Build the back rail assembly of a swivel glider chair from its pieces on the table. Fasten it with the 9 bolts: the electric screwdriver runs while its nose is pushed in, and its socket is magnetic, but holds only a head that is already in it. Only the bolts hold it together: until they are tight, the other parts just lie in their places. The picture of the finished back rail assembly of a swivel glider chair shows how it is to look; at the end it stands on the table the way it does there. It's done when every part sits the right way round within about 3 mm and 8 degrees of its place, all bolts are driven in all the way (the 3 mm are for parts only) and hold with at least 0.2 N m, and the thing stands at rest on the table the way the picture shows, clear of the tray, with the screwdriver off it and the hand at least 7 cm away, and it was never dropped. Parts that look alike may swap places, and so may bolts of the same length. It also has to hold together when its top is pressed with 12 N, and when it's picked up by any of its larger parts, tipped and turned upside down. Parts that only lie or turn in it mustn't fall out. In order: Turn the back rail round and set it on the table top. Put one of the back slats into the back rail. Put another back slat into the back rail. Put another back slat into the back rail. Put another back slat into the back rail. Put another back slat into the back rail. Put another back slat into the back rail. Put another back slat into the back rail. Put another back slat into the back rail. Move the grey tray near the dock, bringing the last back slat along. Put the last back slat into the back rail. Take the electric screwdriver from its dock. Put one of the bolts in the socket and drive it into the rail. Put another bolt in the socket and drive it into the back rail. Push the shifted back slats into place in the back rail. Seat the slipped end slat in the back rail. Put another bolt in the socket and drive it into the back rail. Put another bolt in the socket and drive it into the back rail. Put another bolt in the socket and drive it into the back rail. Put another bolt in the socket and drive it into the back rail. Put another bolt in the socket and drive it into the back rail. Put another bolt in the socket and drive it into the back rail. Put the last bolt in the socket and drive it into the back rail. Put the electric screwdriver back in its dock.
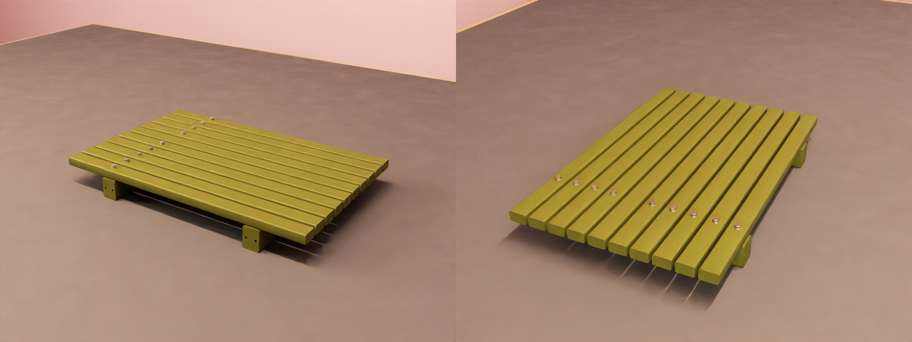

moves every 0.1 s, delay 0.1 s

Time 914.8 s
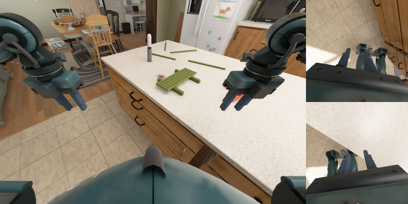C545 R568569310500600501600500500040e629529268 L436570311501600500600499500040e375534270 E500545

R500528500e499529498 L500528500e501528499
R500523500e498524498 L500523500e501524499
R500516500e498517498 L500516500
R500508500 L500508500
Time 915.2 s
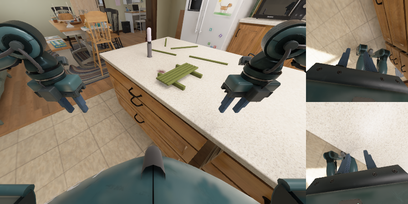C545 R568571310500600501600500500040e629530268 L436571311501600500600499500040e375535270 E500545

hold
hold
hold
hold
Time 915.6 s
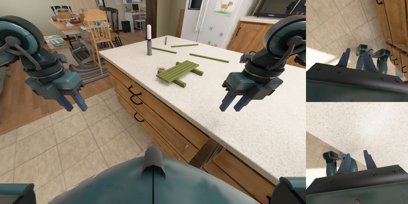C545 R568570310500600501600500500040e629528268 L436570311501600500600499500040e375534270 E500545

hold
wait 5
R502500506501502500500 L500498500
R507500517503506502500 L500492500
R514500529505509503500 L499490500
